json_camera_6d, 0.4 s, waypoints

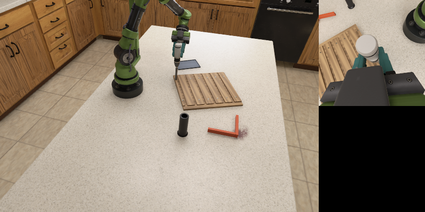R 97 -275 1225, -19 98 -10, -97 -17 18, 32. Camera 772, 1 -75 -66
{"arm": {"position": [0.097, -0.275, 1.225], "rotation": [-0.163, -0.132, -0.978, -0.969, -0.166, 0.184], "gripper": 0.032}}

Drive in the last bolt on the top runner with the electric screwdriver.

{"arm": {"position": [0.096, -0.282, 1.219], "rotation": [-0.142, -0.120, -0.983, -0.976, -0.148, 0.159], "gripper": 0.023}}
